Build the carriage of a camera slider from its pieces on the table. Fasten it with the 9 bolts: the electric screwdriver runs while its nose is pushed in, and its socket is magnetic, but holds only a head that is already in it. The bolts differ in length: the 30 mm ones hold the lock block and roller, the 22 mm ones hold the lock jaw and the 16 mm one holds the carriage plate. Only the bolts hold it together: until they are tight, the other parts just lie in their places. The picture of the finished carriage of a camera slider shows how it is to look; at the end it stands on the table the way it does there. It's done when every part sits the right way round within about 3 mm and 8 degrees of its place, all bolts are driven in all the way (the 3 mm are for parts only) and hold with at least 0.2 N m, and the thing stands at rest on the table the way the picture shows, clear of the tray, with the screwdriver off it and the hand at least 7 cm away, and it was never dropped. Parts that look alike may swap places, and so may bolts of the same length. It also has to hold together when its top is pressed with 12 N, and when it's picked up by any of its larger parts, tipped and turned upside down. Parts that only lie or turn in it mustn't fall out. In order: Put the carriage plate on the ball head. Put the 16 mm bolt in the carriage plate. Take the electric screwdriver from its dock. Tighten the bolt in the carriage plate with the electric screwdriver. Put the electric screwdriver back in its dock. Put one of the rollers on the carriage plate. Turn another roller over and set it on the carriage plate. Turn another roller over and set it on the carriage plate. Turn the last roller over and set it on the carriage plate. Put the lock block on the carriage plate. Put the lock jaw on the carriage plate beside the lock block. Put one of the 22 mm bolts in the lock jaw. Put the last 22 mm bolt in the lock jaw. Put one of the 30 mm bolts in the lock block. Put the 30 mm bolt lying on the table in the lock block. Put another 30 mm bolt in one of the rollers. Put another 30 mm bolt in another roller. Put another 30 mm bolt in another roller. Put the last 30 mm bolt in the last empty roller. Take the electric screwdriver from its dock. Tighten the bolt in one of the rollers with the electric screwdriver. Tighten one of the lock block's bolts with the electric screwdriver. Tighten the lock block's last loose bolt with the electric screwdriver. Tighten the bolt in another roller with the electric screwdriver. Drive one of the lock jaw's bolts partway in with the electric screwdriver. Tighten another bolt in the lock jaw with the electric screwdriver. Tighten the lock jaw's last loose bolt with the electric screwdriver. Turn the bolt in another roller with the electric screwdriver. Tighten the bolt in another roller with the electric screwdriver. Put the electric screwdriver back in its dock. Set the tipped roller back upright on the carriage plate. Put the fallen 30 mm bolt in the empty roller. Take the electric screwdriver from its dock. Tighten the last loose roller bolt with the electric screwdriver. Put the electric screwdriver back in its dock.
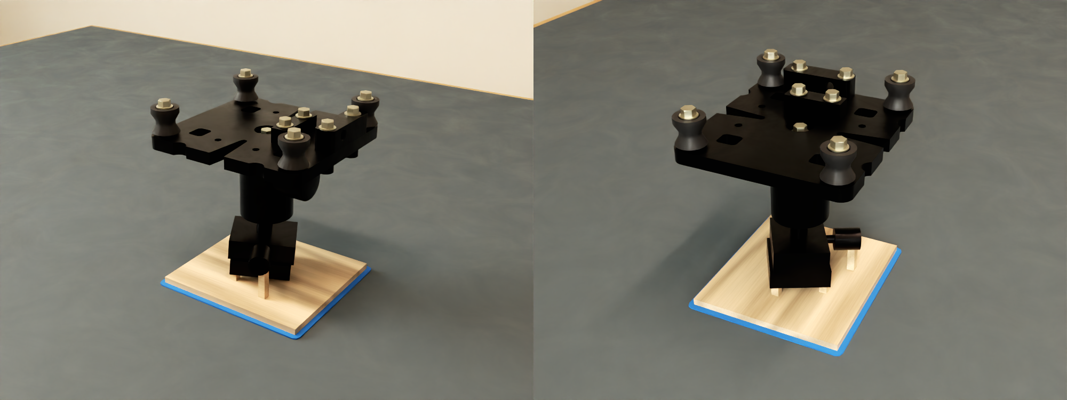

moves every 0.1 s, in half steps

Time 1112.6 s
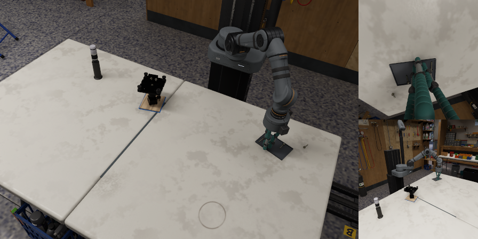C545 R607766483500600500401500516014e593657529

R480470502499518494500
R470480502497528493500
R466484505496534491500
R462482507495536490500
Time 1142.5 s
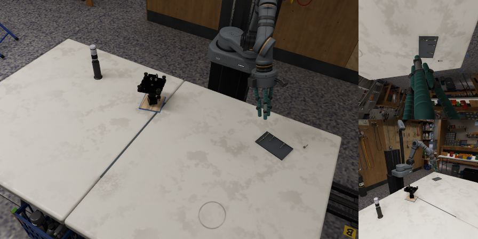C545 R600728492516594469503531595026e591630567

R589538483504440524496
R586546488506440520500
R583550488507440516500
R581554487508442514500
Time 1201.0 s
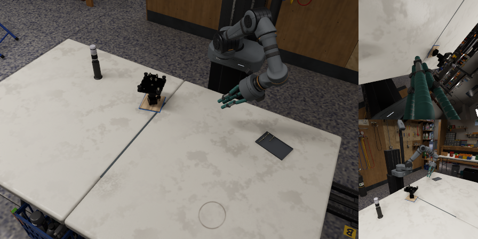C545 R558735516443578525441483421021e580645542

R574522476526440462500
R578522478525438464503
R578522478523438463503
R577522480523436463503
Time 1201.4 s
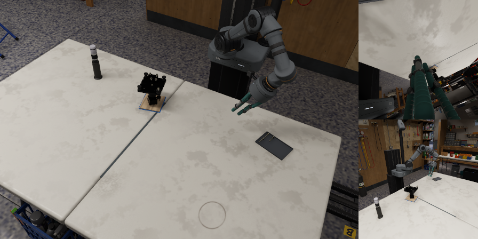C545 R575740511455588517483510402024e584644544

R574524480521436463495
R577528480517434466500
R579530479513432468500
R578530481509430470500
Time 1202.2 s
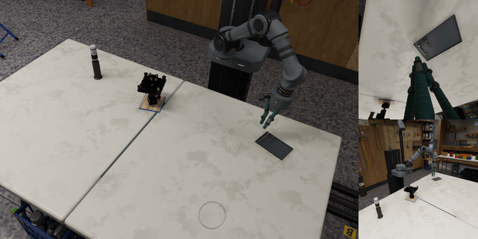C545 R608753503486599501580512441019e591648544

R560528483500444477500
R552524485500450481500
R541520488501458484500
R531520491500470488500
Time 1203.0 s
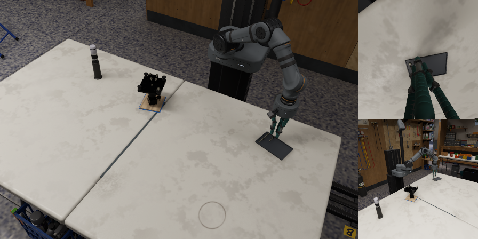C545 R620763500500600500597500477019e593654540

R500504500498500499500
hold
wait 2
R500500500
hold
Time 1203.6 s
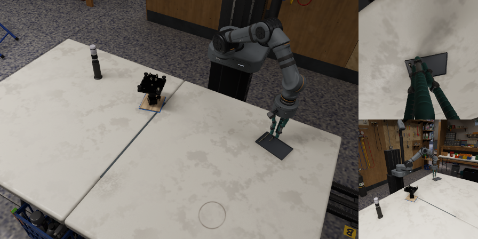C545 R620763500501600499597499477019e593654540

hold
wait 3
R500508500502500501500
R498518499
R498524499502500501500
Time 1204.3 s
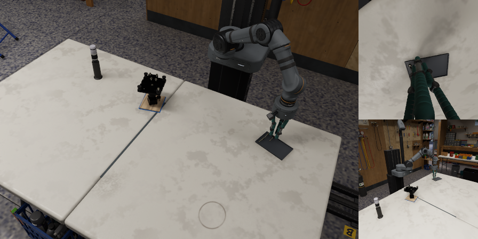C545 R620765500500600500597500477019e594656539

R499522502
R499514502
R499506502
hold
R500500500500500500481
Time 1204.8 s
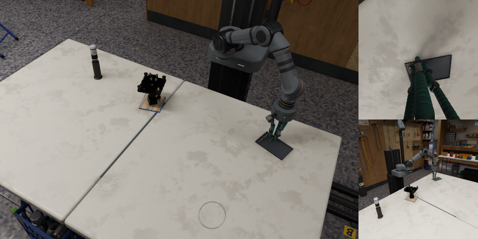C545 R620768500500600500597500477019e594657538

hold
hold
hold
hold
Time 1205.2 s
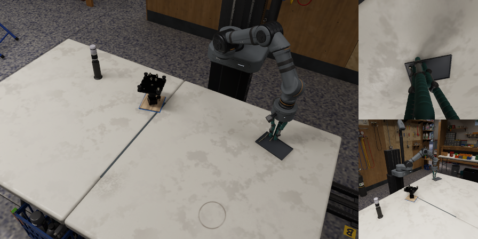C545 R620768500500600500597500477015e594657538

hold
hold
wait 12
R500496500
R499482502500502500500
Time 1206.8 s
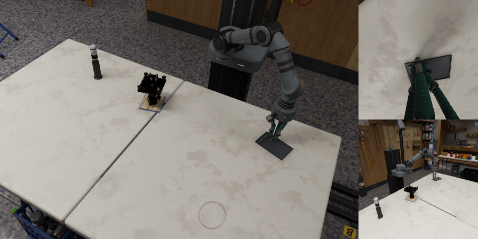C545 R620768500500600500597500477015e594657538

R493468503499506502500
R478466509500520507500
R463470517500536514500
R449468525500550519500
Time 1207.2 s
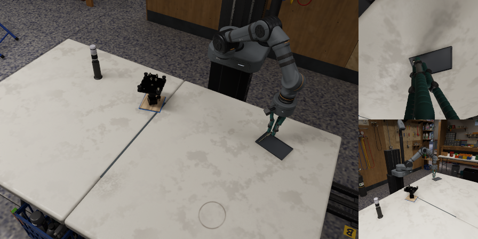C545 R616761502495600500593504463015e592652541

R439464530499558521500
R431460535500566523500
R427458537500572526500
R423458536499574528500
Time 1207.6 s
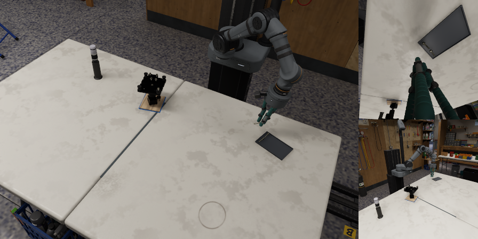C545 R601753509481598505564516425014e589646545

R421460535498572529500
R422460538492572531500
R423462539489572533500
R423464539485568535500
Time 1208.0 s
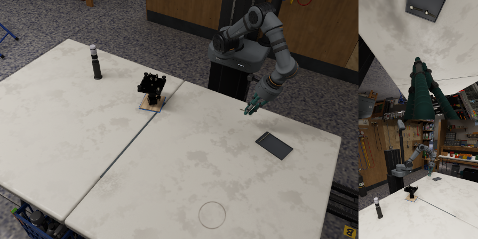C545 R585744517466593514512519403014e585642548

R422464538482566536500
R423468536479566537500
R423470536478566538500
R422472538477564540500
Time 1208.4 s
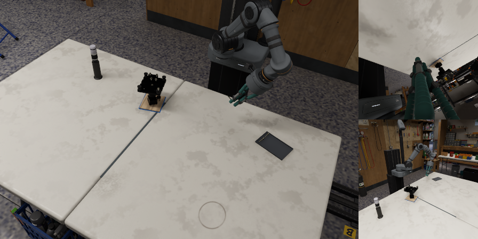C545 R568737524451585520462500408014e581639551

R422472538474562541500
R422472538472560541500
R422472538468558544500
R423476539465554544500
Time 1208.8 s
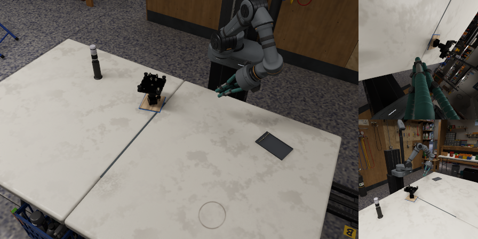C545 R551731533439574528430467437014e576638552

R424478538462550545500
R425480536459548547500e479508503
R424480538459546547500
R424482538459544547500
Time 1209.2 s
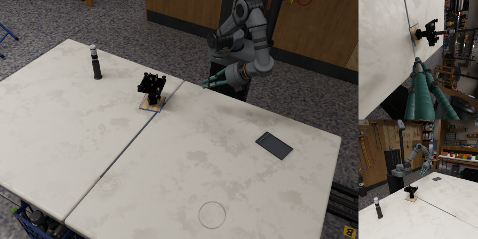C545 R535726541427560533432430479014e572639553

R426482539457544549500
R426486539455542549500
R424490538453536548500
R427492537451530547500
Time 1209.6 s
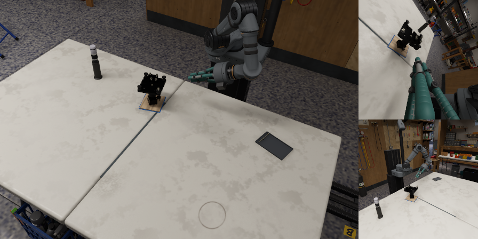C545 R519723549419544539462410523014e566642551

R430492536450526549500
R429494534449522551500
R428494532449520551500
R430496532451520547500
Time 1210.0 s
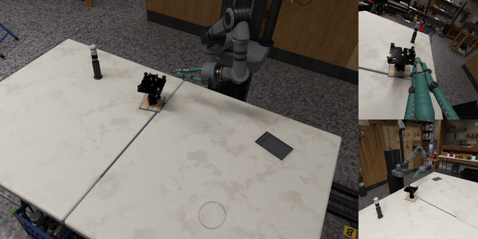C545 R503722556413528540502419559014e561647549

R439496530456518543500
R448496526462514538500
R457498520468512532500
R469502516475510525500
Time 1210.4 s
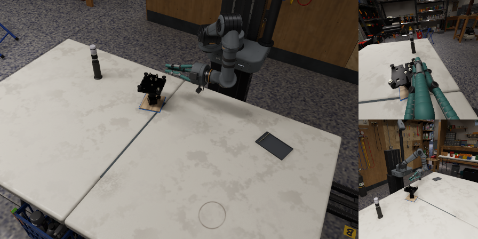C545 R491721562412515545530444577014e553654546

R479510511482506517500
R490518505490502508500
R496522502
R499516502
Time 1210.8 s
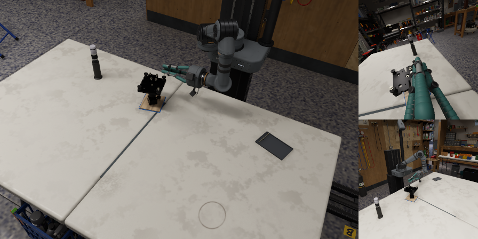C545 R488724564412511546537454581014e551659543

R500506500500500500500
hold
hold
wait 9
R502502501
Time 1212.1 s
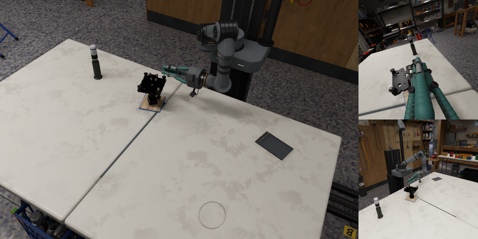C545 R488725564412511546537454581014e551660543

R502504501
R500506500
R500506500
hold
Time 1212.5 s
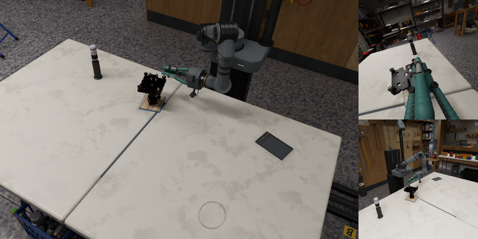C545 R488726564412511546537454581014e551661543

hold
hold
R500502500
hold
R500502500
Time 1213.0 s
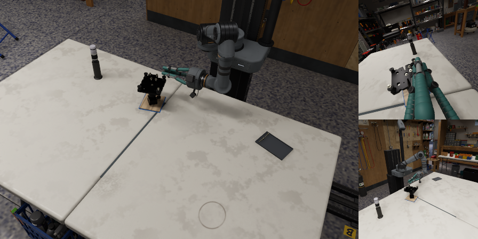C545 R488727564412511546537454581014e551661542

hold
R500502500
hold
hold
R500502500
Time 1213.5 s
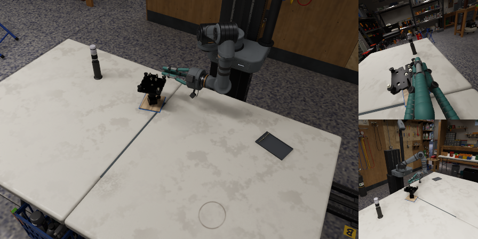C545 R488727564412511546537454581014e551661542

hold
R502502501
hold
hold
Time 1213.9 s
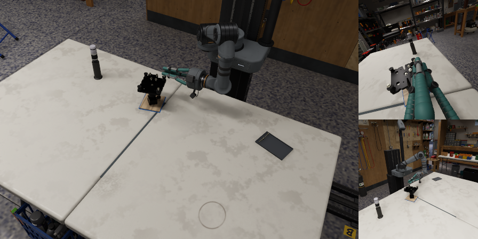C545 R489727564412511546537454581014e551662542

R498502499
hold
hold
R500502500
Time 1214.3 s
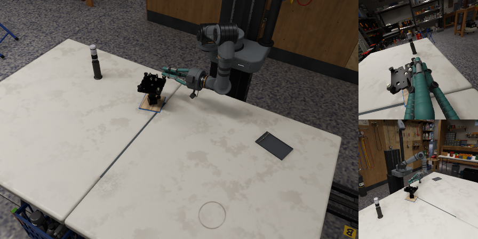C545 R488728564412511546537454581014e551662542

R501502498
R501502498
hold
hold
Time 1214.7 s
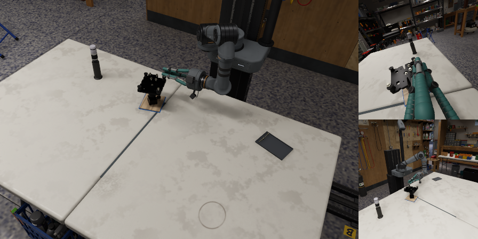C545 R489728564412511546537454581014e551662542

R499500502
hold
hold
Re503498492
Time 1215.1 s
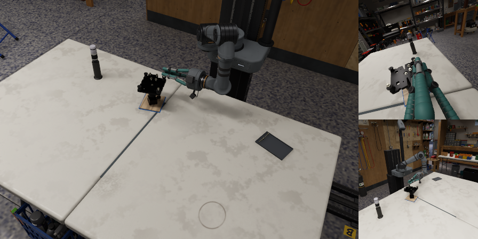C545 R488728564412511546537454581014e551662542

hold
hold
hold
hold
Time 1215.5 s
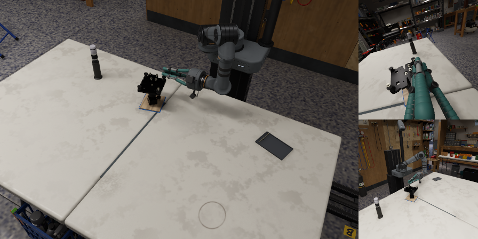C545 R488728564412511546537454581014e552662541

hold
hold
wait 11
R502502501
R502506501
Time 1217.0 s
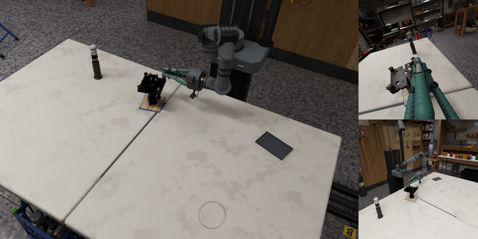C545 R489728564412511546537454581014e552662541

R500508500
R500510500
R500510500
R503510499
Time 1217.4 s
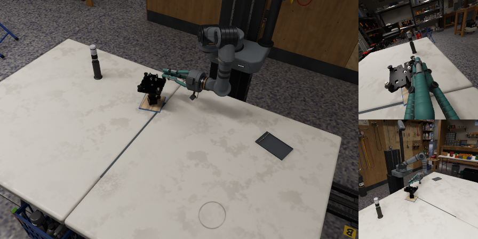C545 R489731564412511546537454581014e552664540

R503510499
R502508501
R500506500
hold
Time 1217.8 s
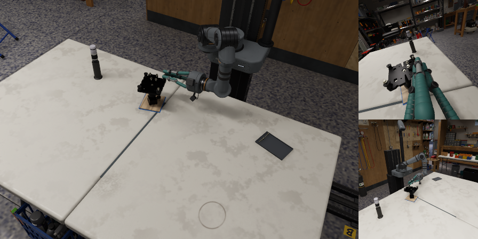C545 R489732564412511546537454581014e552666539

hold
hold
hold
R500498500500500500514
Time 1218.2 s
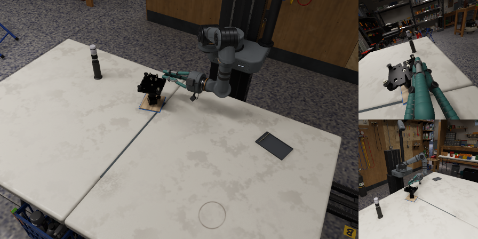C545 R489732564412511546537454581014e552666539

R500496500500500500513
R500496500
hold
hold
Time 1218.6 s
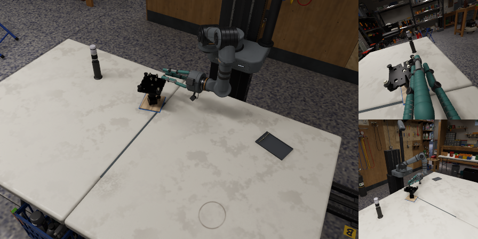C545 R489731564412511546537454581028e552665539

hold
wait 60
R503498499
R513492494
R524484489501500498500
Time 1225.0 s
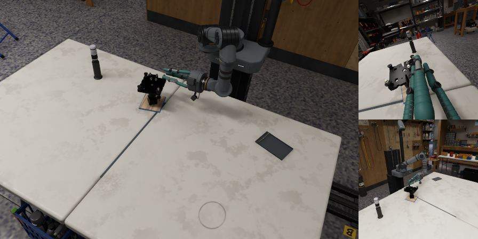C545 R491730563412512546537454581028e553664539

R527476487505498496500
R527472487510496492500
R530482486518494483500
R537494483529490473503
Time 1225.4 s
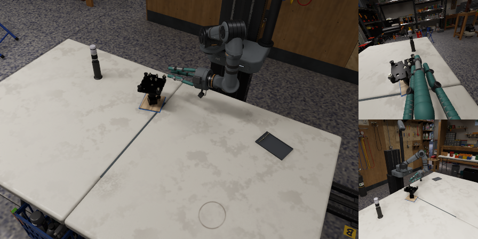C545 R497726560412516544528442577028e558658541

R545500477536486466500
R552502474542484460500
R559504473547482456496
R563504471550480451495
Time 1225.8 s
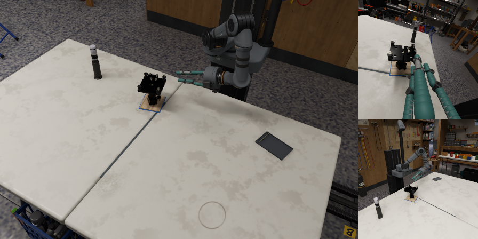C545 R509727554413529540497417555029e565651544

R566504471551478449500
R566504471550476451500
R567508469551472452500
R567510469551468452500
